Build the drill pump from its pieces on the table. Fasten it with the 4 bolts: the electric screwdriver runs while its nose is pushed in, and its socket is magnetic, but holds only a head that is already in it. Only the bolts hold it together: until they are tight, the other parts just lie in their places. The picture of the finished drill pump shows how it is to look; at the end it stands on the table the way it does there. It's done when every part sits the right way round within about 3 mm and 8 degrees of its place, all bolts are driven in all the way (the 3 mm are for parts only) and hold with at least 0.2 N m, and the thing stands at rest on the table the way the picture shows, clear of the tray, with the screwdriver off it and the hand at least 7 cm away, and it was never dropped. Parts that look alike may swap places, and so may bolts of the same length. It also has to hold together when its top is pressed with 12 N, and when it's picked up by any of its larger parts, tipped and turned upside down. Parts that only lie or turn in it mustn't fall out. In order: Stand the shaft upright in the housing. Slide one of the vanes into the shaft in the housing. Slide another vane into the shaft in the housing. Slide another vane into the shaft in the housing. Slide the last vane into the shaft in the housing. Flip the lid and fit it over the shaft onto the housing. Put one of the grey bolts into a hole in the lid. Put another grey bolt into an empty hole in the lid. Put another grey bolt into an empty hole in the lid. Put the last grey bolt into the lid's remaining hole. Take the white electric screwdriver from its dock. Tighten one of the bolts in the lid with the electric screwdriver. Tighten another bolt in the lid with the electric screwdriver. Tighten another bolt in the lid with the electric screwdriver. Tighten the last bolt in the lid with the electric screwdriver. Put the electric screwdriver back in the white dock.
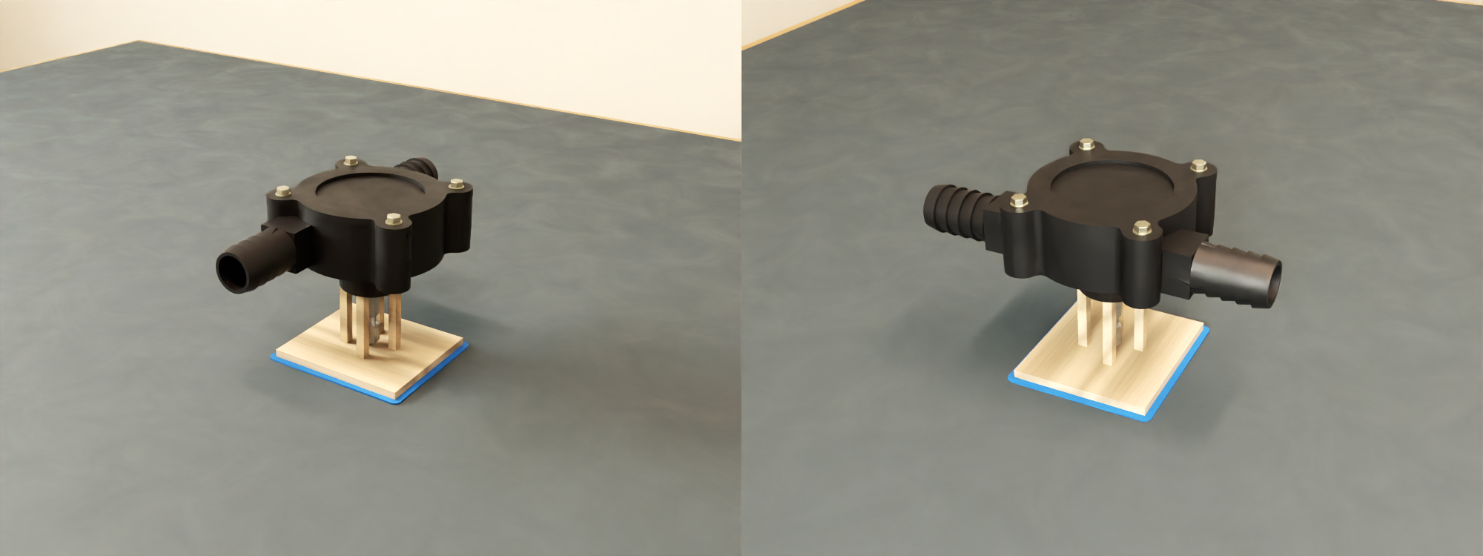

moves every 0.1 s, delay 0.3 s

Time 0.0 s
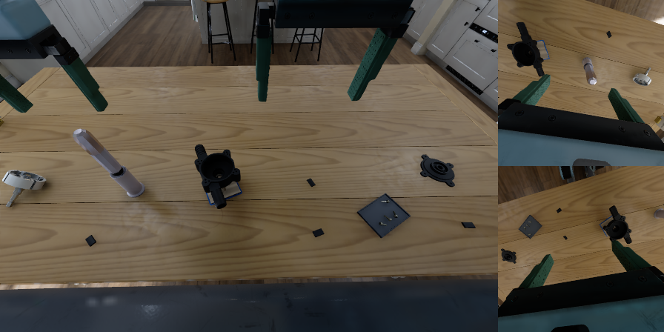C553 R519538307499600501400499499110e588518296 L426548314499600500400499498110e379492253 E499554

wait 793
L498500502501500500500
L496500505502500500500
L493500508504501500500
L489501512506501501500e497500494
L485500515508501501500
L482499518510502501500e495500491
L478499521512502502500
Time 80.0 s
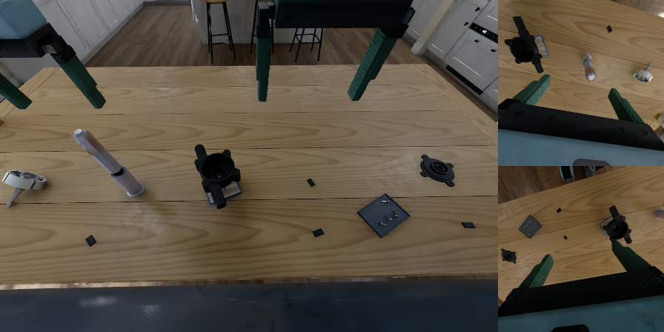C553 R519538307499600501400499499110e587518296 L424548317499600504400499499110e378493253 E499554

L473498524513503503500e493502489
L469497525515504504500e492502488
L465495526516505505500e491503486
L461493527517506507500e490504486
L457492527518506509500e490506485
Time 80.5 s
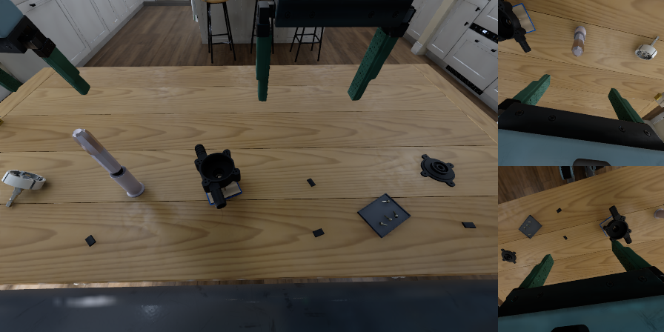C553 R519538307499600501400499499110e587518296 L410547330496596528400494504110e374494247 E499554

L455490525518507511500e489507484
L452489523518509513500e489509483
L451487522519510515500e489510482
L450488518518511517500e488512482
L451488515517512520500e488513482
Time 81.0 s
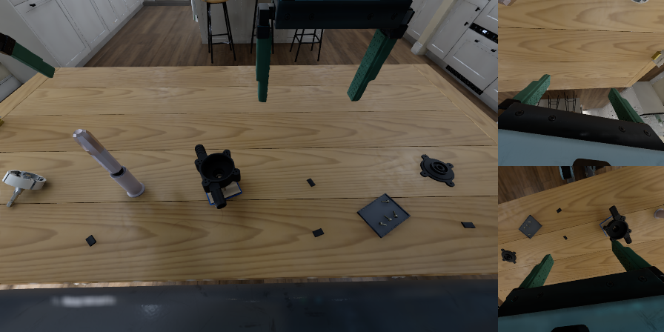C553 R519538307499600501400499499110e588518296 L389544343487582556403477512110e370496240 E499554

L454490512516513523500e488515483
L458492508515515525500e488517483
L464495505513516526500e489519483
L470500502512516527500e489521485
L476502500511517528500
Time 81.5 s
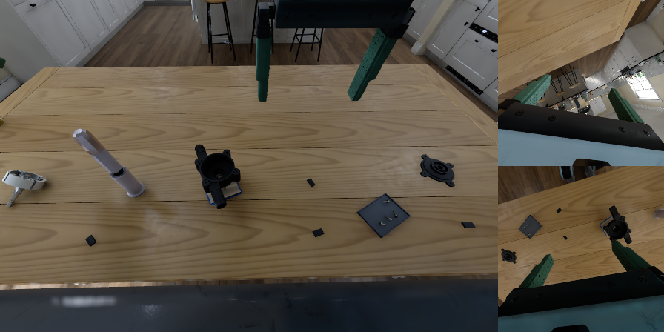C553 R519538307499600501400499499110e588518296 L363538352479553582423439520110e364503231 E499554

L483501499511517528500
L489500498511517526500
L494497497511516524500
L498496496511515522500
L502497495511515521500e494524494
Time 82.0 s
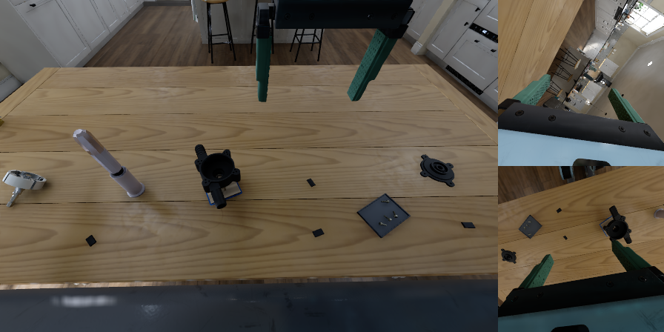C553 R519538307499600501400499499110e588518296 L349537352491521597477405519110e357517222 E499554

L506500495509515520500e495524496
L510506496507516520500
L513513496505516521500e497522502
L516518495503517521500e497523503
L519524495501518521500
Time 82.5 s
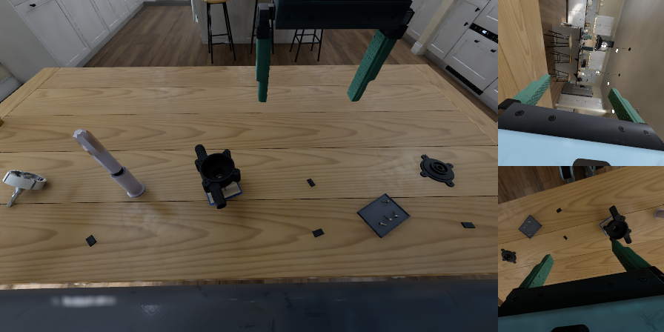C553 R519538307499600501400499499110e588518296 L351537349516505599521402501110e354529219 E499554

L519529495499518521500e499519508
L520536495497518521500
L519537495496517521500
L517539494495517521500e501514513
L516542493493517520500
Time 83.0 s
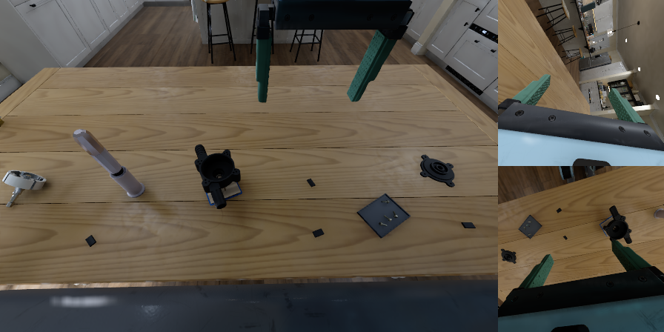C553 R520538308499600501400499499110e587519296 L361552347544516588556418487110e353540223 E499554

L513540493492517520500e502510516
L510543492491517521500
L506538491490517522500e503506518
L502537491489514520500
L498532491489513519500
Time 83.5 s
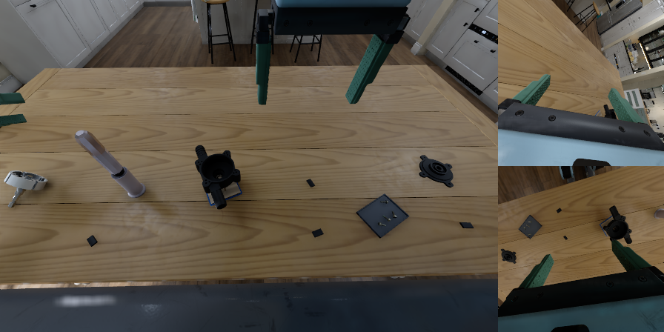C553 R519539308499600501400499499110e588519296 L368572344557542570575439476110e354547229 E499554

L494529491488512519500e504502518
L491525491489511519500
L489520491489510518500
L487516492489508517500
L485512492489507516500e505496515
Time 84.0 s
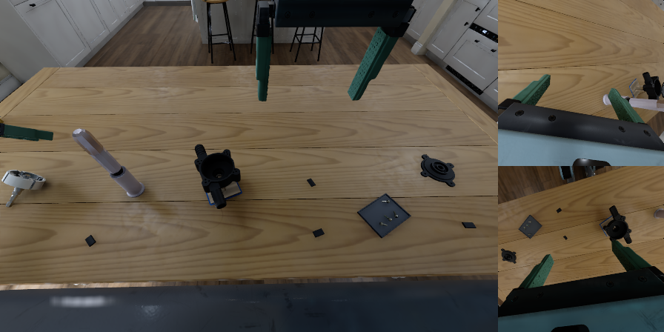C554 R522536305499600501400499498110e590516294 L369589333548578541587466463110e360547236 E499554

L485509492489506515500
L485505493490505514500
L485503494491504513500
L485500495492503512500
L486498495493503511500
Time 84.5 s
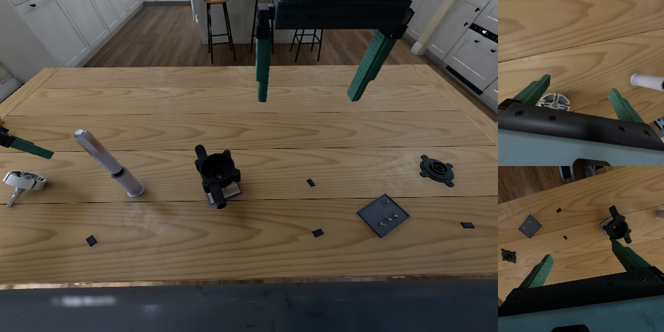C553 R519538307499600501400499499110e588518296 L360598334528594520588483456110e359549247 E499554

L488497495494502510500
L490497496494501509500
L491496497495501507500e502494506
L493497498497501505500
L495497498498501504500
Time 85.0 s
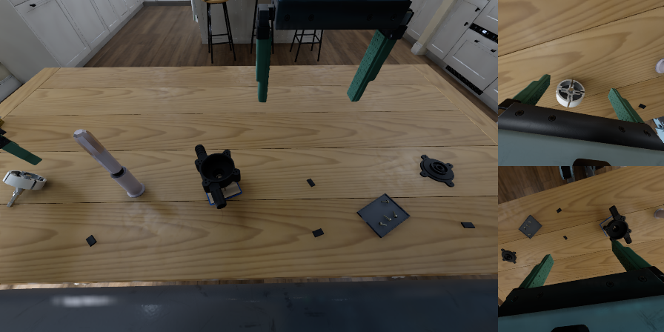C553 R519538307499600501400499499110e588518296 L352597331508600505588495453110e361547252 E499554

L497498499
L499500500499500501500
L500500500
L500500500
hold
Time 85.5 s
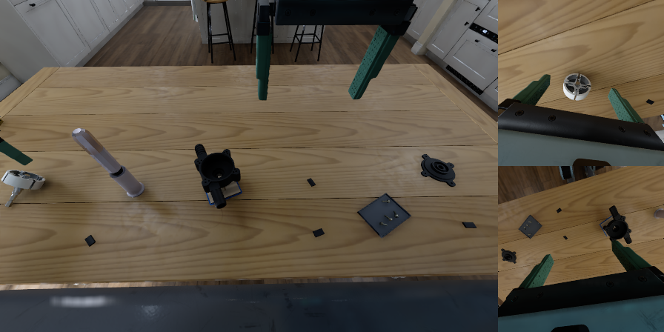C554 R522535305499600501400499498110e590516294 L351593325501600500588500453110e365543250 E499554

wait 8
L500502500
L501506501
L502513502500500500460
L503521504500500500460
L502524504500500500460
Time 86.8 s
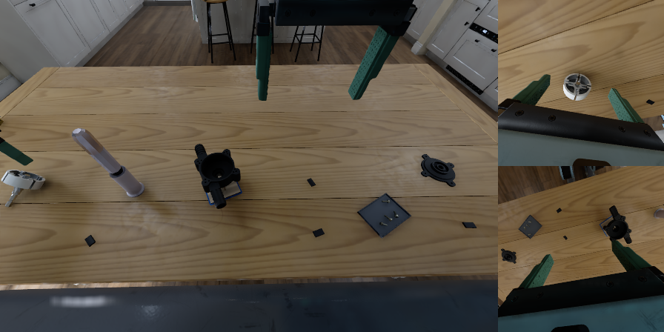C554 R522536305499600501400499498110e590516294 L351594325500600500588500453110e365543250 E499554

L501524501500500500460
L500519499500500500460
L498512497500500500460
L498506497
L498503497
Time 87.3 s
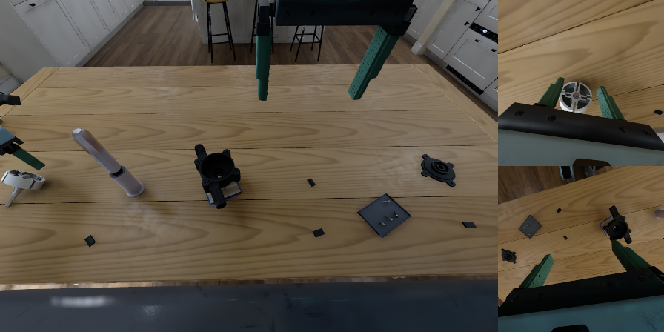C554 R522536305499600501400499498110e590516294 L352605326500600500588499453055e365547251 E499554

L499501498
hold
hold
hold
hold
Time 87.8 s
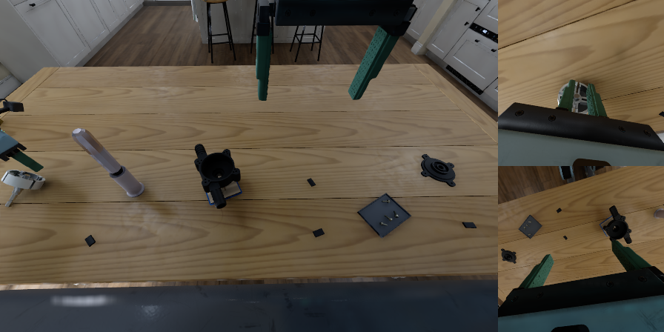C554 R522536305499600501400499498110e590516294 L351607325500600500588499453023e365548250 E499554

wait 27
L499501499
L498502497
L496503495
L495504494
L495504493
L495504493
L496504494
L497503495
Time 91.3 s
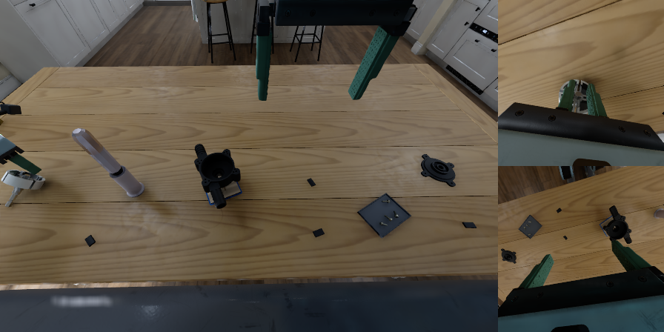C554 R522536305499600501400499498110e590516294 L350609323500600500588500453023e364548248 E499554

L498502497
L499501498
hold
hold
hold
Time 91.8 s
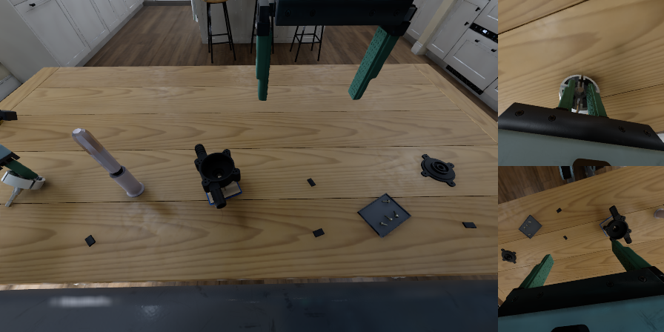C554 R522536305499600501400499498110e590516294 L348610320500600500588500453023e363548245 E499554

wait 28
L500500500500500500477
hold
hold
hold
hold
hold
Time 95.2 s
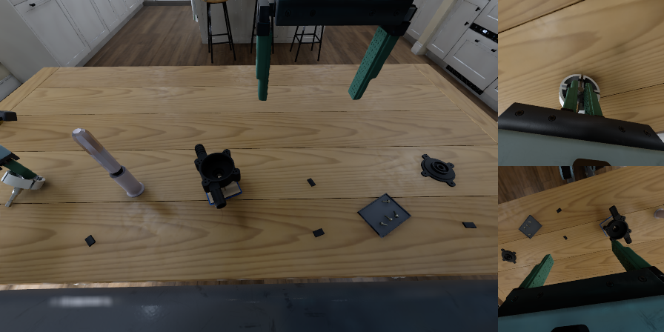C554 R522536305499600501400499498110e590516294 L348611320500600500588499453011e363548245 E499554

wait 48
L500496500
L500492500
L500488500
L501485500
L501486500
L500490500
L500494500
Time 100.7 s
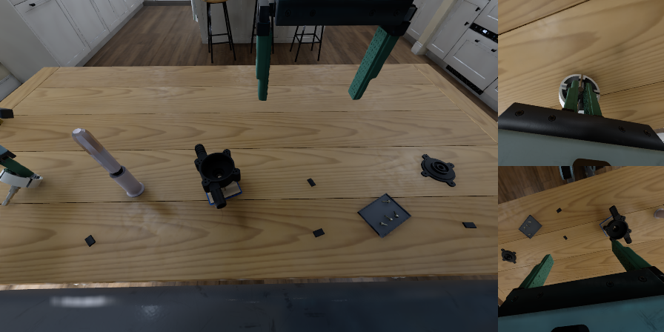C554 R522536305499600501400499498110e590516294 L348607320501600500588499453011e363547244 E499554

hold
hold
hold
hold
hold
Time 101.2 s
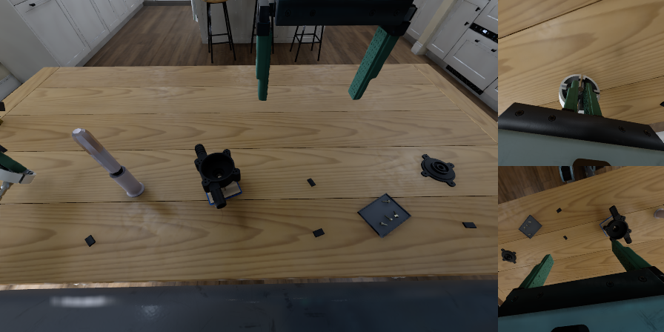C554 R522536305499600501400499498110e590516294 L348603320501600500588499453011e363546244 E499554

B498499501
B493495505
B485489510
B477483515
B470477520
B464472524
B459468527
B455466530
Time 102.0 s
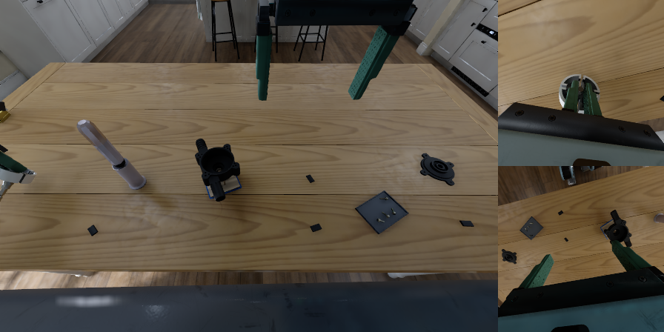C554 R520537305499600501400499497110e589517294 L346605319501600500589499454011e362547240 E499554

B453464531
B453464531
B455465531
B457467530
B461470527
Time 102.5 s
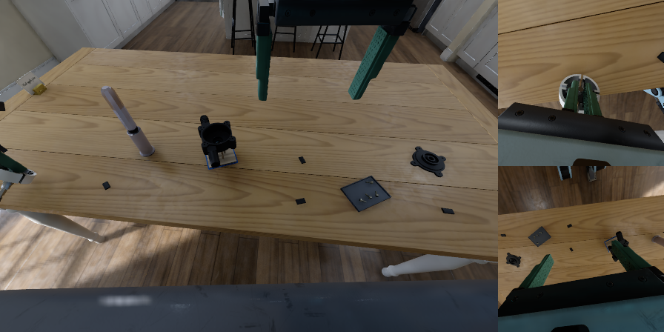C554 R522535300499600501400499496110e591516289 L348603313501600500589499455011e365546233 E499554

B466474523
B472478519
B479484514
B487490509
hold
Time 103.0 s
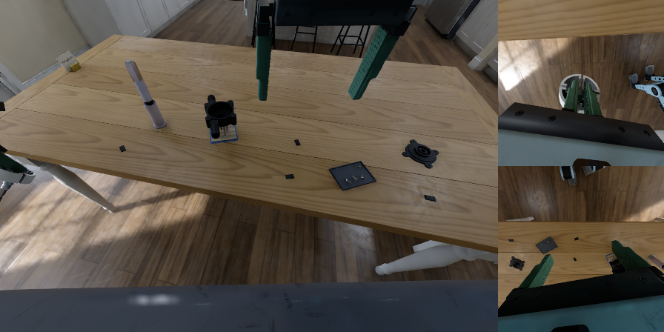C555 R518534305499600501400499498110e586514294 L344601321500600500588500453011e358544246 E499554

hold
hold
hold
hold
hold
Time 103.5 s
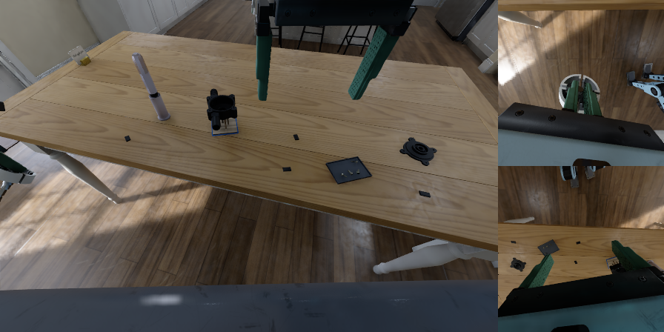C554 R519538308499600501400499498110e587518297 L345605324501600500588500453011e359548248 E499554

hold
hold
hold
hold
hold
hold
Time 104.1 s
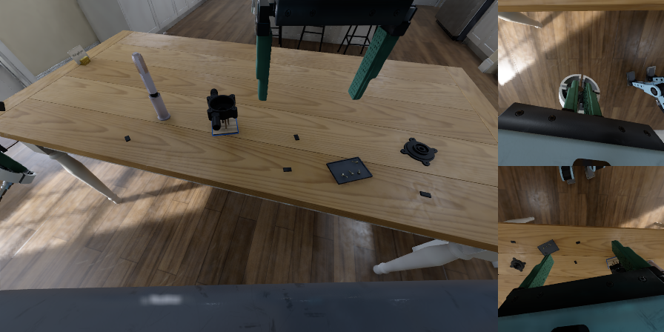C554 R519538307499600501400499498110e587518297 L345605323501600500588499453011e360548248 E499554

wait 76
L503498501
L508495504502500499500
L516491508504501498500
L524487511505501497500
L533483516507501496500
L540479519508501495500
L544477521509501495500
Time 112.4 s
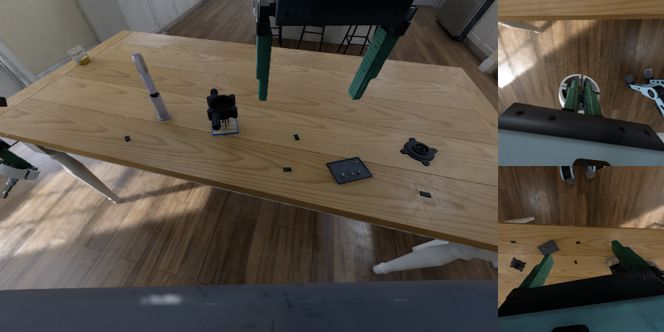C554 R519538307499600501400499498110e587518297 L352602326503600505588500452011e359548247 E499554

L545478521509502495500
L545478520509502494500
L545477521509501494500
L545477521509501494500
L545478520509502494500e505496511
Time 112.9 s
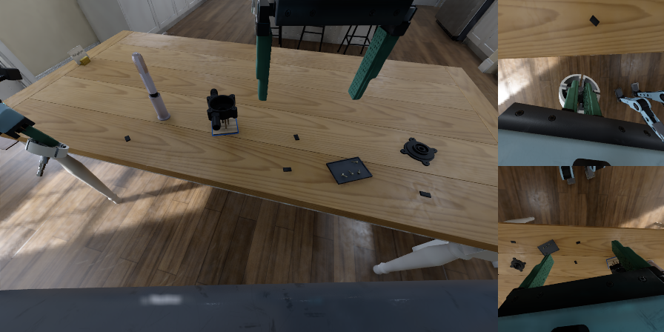C554 R519538307499600501400499498110e587518297 L375590338513597521587500450011e360547250 E499554

L545478519509502494500
L546477520509501494500
L546478521510501494500
L546482522510502494500
L546486522510502494500
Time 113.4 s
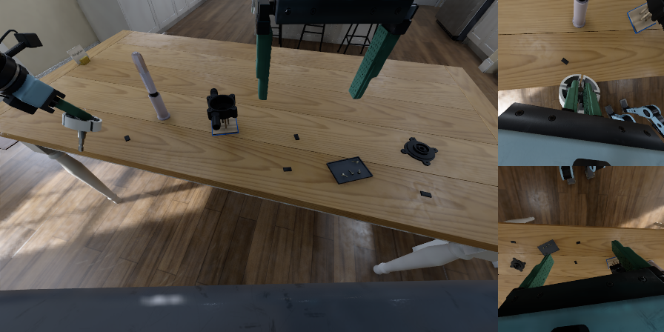C554 R519537307499600501400499498110e587518297 L400577349524590537585499448011e364545257 E499554

L547490522509501494500
L547492522510501494500
L548493522510502493500
L549495521510502493500e517506519
L551496521510501493500
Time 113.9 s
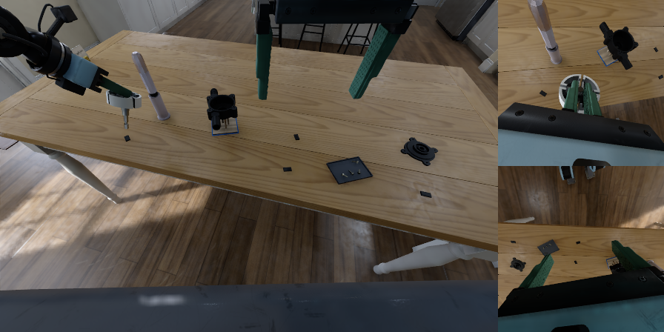C554 R519537307499600501400499498110e587518297 L426570362534578552584499445011e371548268 E499554

L550495521510501493500
L548495521510501493500
L546494521510502493500
L545494521510502493500
L541496521509501494500
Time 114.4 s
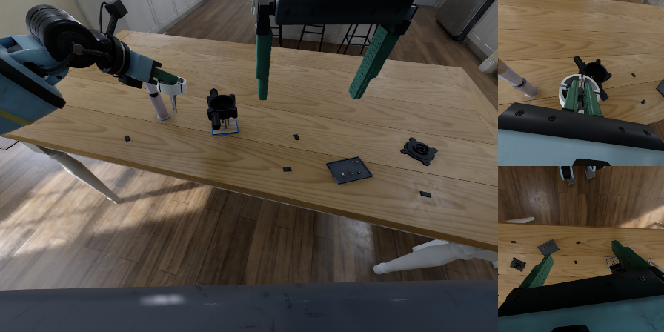C554 R519538307499600501400499498110e587518297 L454568374546562564582499443011e383553280 E499554

L537499518508501495500e525507514
L529502514506500496500
L518504509504500497500
L509505504503500498500
L502504501
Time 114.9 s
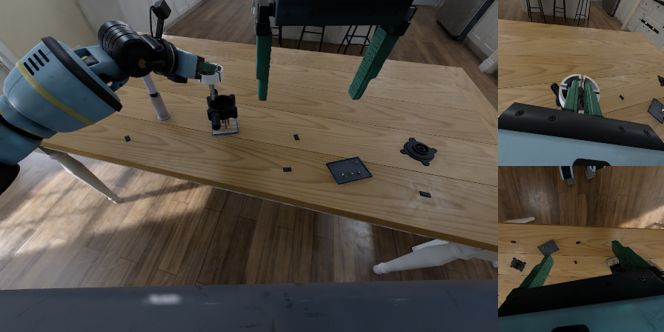C554 R519538307499600501400499498110e587518297 L475567384553546571580499441011e397557288 E499554

L501503500
L500501500
hold
hold
hold
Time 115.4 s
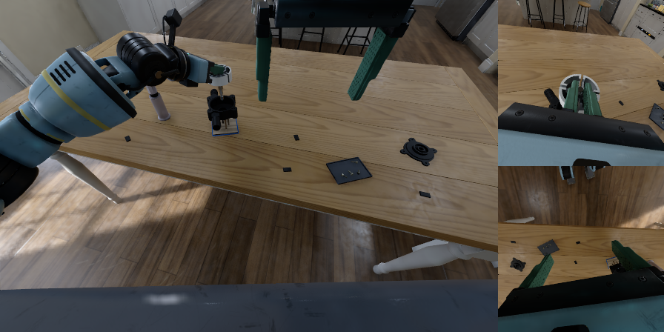C554 R521537307499600501400499497110e589518296 L479568385553543573581499441011e400559287 E499554

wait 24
L500500500
L499501500
L499504500
L498506501
L498510502
L499513502501499500500
L500516501
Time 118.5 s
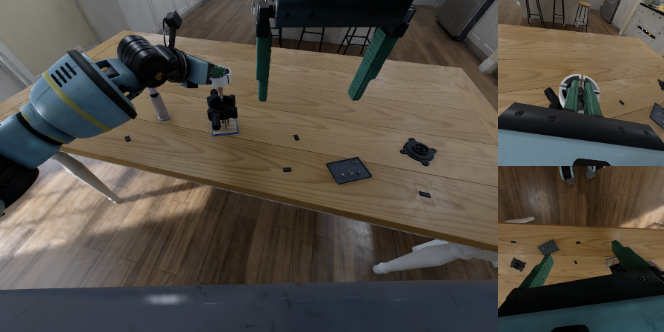C554 R521537307499600501400499497110e589518296 L479570385553544572581499441011e400560287 E499554

L501518500
L500517500
L500515499
L499511499
L500508500
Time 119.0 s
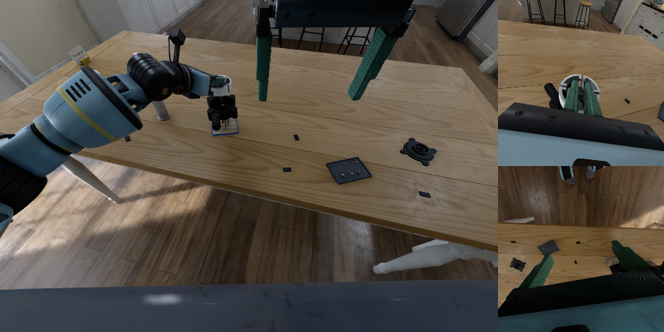C554 R521537307499600501400499497110e589518296 L479578385553543573581500442011e401564286 E499554

hold
L500500500
hold
hold
hold
